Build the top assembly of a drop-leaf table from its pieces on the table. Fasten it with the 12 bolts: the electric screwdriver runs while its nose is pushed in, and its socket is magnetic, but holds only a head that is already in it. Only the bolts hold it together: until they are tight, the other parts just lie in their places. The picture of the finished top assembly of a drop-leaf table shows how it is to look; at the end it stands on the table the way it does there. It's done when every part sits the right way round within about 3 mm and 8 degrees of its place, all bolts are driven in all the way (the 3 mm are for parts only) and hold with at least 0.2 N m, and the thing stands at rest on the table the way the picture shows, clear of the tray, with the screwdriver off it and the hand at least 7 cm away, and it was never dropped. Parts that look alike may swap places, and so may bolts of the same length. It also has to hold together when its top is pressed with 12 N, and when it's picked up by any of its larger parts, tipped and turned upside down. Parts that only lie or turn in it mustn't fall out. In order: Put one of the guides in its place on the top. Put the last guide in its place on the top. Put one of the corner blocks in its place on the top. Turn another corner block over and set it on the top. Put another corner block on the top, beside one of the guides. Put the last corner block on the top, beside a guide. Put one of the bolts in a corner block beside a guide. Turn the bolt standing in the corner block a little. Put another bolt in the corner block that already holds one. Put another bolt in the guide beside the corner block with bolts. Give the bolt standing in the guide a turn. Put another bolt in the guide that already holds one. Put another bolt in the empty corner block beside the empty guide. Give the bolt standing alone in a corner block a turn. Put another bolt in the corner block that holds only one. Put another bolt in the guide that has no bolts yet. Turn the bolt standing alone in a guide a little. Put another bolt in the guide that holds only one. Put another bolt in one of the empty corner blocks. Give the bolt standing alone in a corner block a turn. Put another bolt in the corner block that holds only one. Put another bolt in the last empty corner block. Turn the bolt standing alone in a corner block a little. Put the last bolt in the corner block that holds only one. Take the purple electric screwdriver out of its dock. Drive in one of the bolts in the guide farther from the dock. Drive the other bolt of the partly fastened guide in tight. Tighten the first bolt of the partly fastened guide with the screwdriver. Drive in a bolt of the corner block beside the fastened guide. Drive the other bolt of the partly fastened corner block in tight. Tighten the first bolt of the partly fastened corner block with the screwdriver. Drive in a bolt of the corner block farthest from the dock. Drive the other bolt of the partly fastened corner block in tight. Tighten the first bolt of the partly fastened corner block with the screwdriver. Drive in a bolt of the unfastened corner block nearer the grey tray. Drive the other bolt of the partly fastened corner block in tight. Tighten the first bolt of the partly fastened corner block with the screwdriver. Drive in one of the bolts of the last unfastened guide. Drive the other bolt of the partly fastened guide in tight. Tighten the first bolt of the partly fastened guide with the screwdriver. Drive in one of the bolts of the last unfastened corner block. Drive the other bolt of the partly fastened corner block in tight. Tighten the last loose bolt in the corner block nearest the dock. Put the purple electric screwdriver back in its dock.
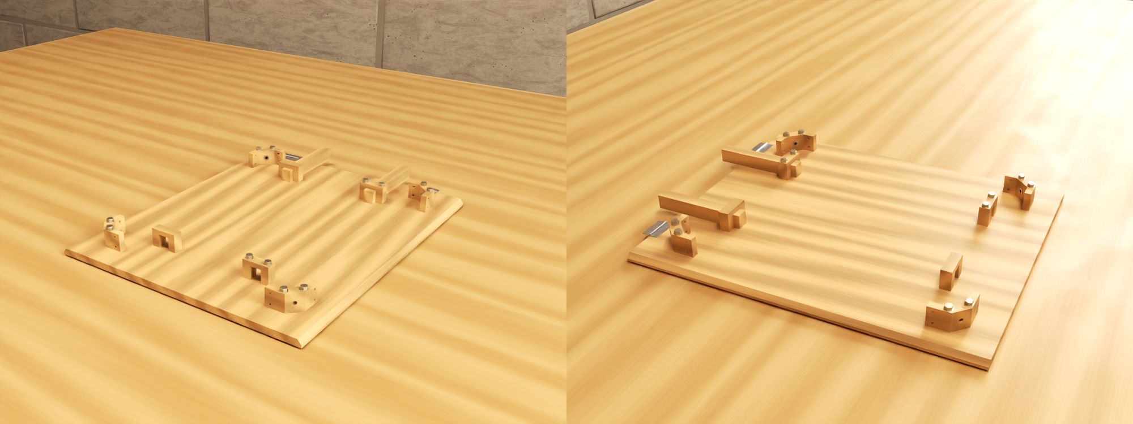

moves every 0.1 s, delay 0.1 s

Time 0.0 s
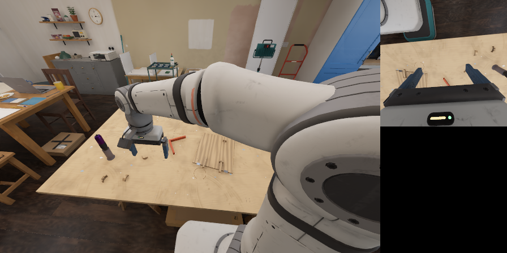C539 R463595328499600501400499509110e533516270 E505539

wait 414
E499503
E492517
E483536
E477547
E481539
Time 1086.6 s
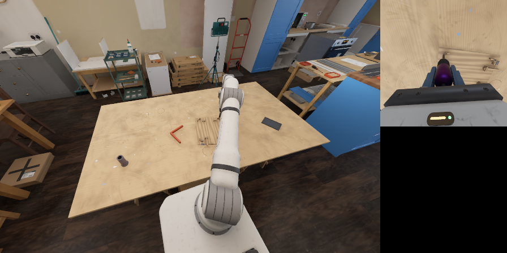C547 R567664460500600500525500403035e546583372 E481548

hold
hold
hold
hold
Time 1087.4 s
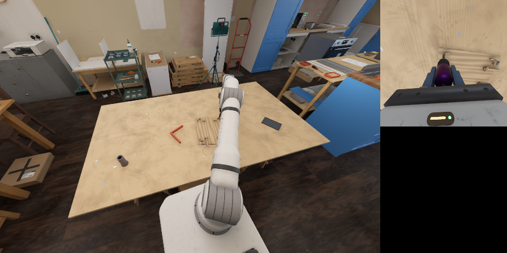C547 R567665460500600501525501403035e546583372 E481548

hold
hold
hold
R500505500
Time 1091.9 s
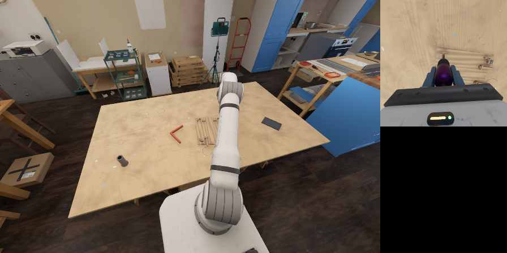C547 R565659457508600500525498403035e543574369 E481548

hold
R501500499500500501500
hold
hold
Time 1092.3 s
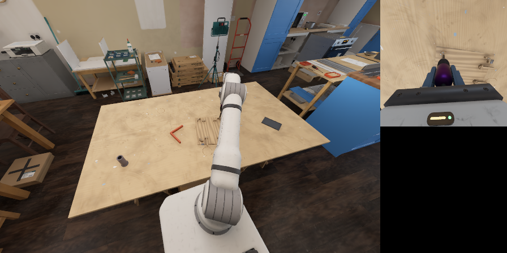C547 R567660457501600500525500403035e546575369 E481548

hold
R500499500
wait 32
R502499500
R504500501
R506502501
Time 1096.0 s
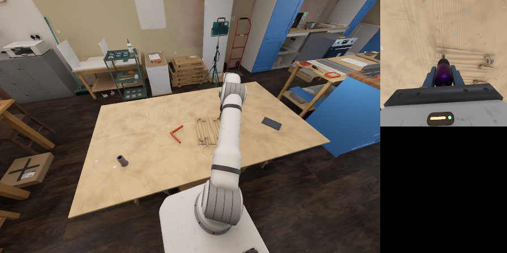C547 R567660457501600501525500403035e546576369 E481548

R506502502
R505502501
hold
R501501499
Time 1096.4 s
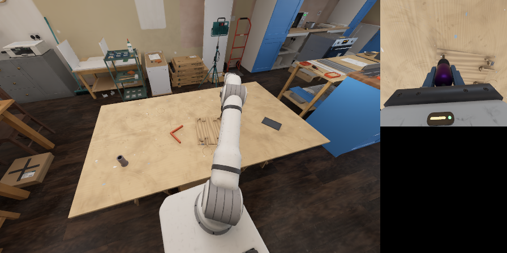C547 R569661458501600501525500403035e547578370 E481548

R500501500
R500501500
R500501500
hold
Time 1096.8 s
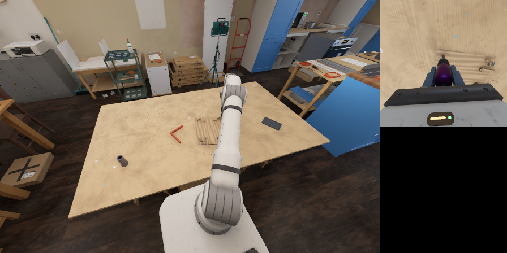C547 R570662458501600500525500403035e547579370 E481548

R500501499
R500501500
R500502500
R500503500
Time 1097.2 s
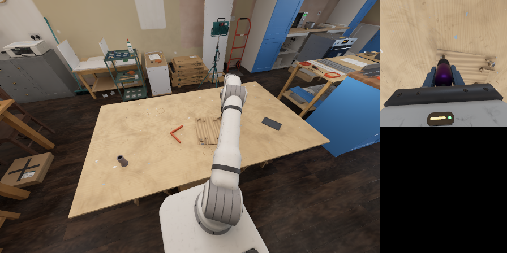C547 R570663458501600501525500403035e547579370 E481548

R500503499
R500502499
hold
R500503500
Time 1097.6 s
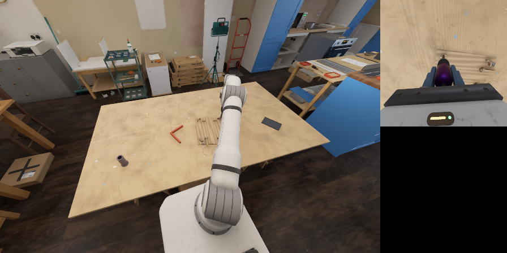C547 R570663458501600500525500403035e547579370 E481548

hold
hold
R500503500
hold
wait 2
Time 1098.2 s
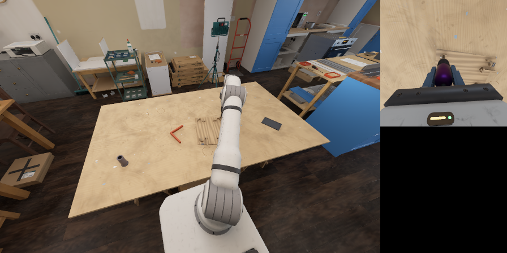C547 R570664458501600500525500403035e547579370 E481548

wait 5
R500503500
R500504500
hold
R501504500
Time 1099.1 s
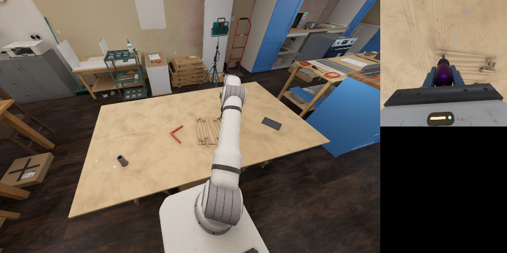C547 R570664458501600500525500403035e547579370 E481548

hold
hold
R500504500
hold
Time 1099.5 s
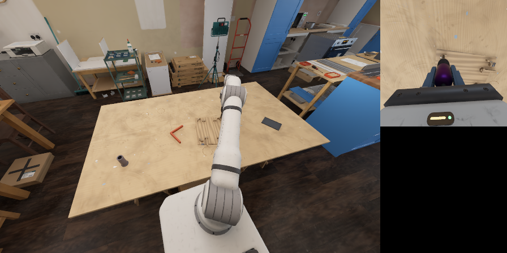C547 R570664458501600500525500403035e547579370 E481548

R500504500
hold
hold
hold
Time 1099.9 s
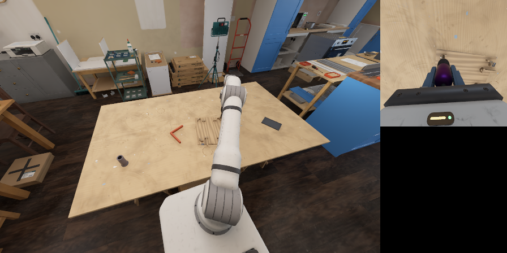C547 R570664458501600501525500403035e547579370 E481548

hold
R500504500
R500505500
hold
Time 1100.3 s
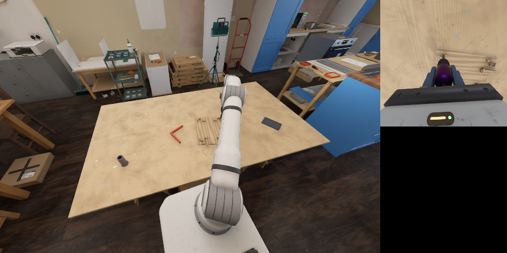C547 R570664458501600501525500403035e547579370 E481548

hold
hold
R501505500
hold
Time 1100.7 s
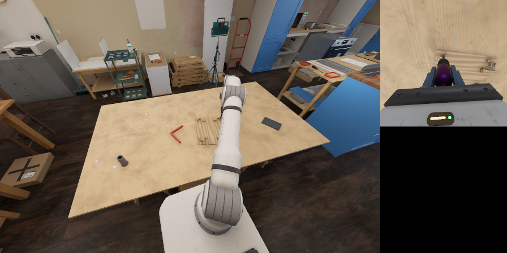C547 R570664458501600501525500403035e547580370 E481548

hold
hold
hold
hold
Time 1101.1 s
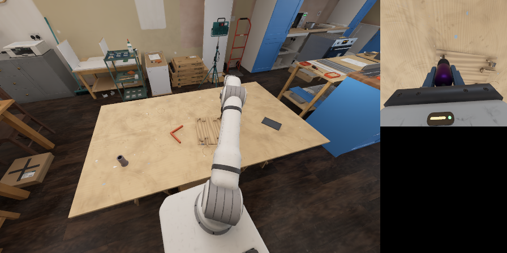C547 R570665458501600501525500403035e548580371 E481548

hold
R500505500
hold
hold
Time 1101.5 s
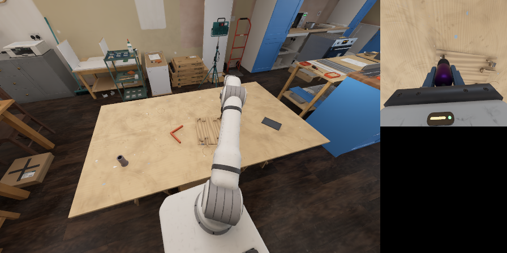C547 R570665458501600501525500403035e548580371 E481548

hold
hold
hold
hold
